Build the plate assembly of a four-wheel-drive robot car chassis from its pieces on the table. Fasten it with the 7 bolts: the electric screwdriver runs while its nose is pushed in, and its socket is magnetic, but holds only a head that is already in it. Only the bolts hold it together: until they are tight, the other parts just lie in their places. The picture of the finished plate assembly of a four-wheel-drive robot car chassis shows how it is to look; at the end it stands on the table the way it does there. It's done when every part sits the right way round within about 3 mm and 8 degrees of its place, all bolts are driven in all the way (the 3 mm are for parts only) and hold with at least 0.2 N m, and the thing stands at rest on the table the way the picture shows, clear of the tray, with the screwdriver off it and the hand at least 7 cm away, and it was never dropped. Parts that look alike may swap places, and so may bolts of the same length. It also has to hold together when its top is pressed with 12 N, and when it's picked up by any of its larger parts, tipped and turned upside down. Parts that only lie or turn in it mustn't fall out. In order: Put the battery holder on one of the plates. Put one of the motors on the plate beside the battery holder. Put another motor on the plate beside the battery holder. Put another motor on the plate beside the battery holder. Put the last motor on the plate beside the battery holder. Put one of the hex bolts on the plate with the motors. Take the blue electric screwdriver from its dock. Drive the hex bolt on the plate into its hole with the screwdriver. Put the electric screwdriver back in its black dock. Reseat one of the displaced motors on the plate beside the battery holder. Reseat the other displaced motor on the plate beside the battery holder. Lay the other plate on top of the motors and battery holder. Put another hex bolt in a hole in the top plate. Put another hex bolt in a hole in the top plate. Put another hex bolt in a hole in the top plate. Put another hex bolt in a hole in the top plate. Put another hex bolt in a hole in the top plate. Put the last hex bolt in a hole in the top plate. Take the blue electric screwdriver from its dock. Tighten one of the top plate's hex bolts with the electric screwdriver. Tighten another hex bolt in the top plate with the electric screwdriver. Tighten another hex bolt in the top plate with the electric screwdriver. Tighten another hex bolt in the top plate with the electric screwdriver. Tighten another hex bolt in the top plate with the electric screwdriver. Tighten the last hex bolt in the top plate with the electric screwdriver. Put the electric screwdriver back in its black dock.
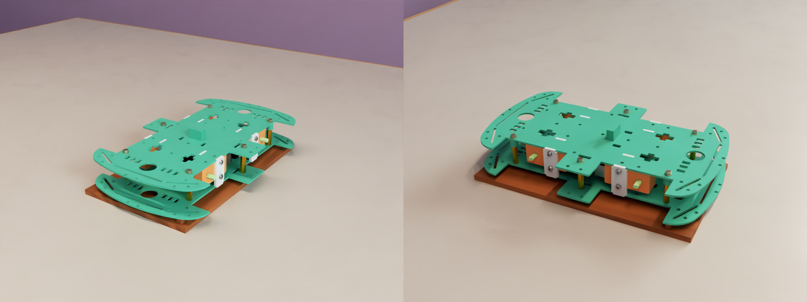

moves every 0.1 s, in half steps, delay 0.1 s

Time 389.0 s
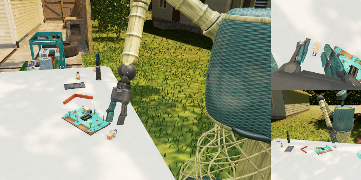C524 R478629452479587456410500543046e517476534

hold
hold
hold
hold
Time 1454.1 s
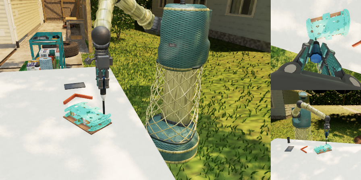C524 R461596482500600499464501593026e464492593

R501510499
R500510500
hold
R501506501
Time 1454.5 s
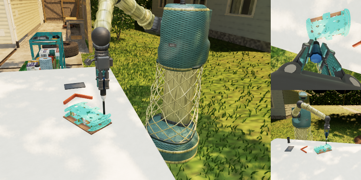C524 R461597482500600500464500593026e464493593

R501508501
hold
R500508500
R500510500
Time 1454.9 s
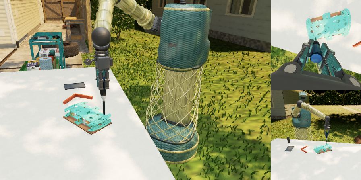C524 R461597482500600499464500593026e464493593

hold
R501510501
hold
R500510500
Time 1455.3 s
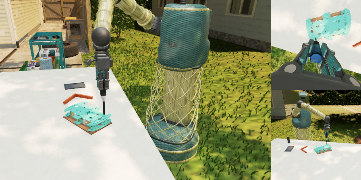C524 R461597482500600499464500593026e464493593

hold
hold
R501510501
hold
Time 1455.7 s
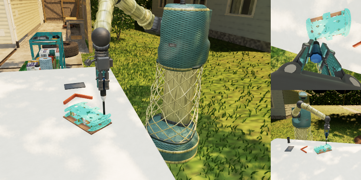C524 R461597481500600500464500593026e464493593

hold
R500510500
hold
hold
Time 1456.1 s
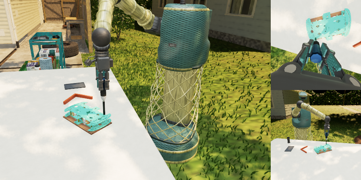C524 R461598482500600500464500593026e464493592

hold
R500510500
hold
hold
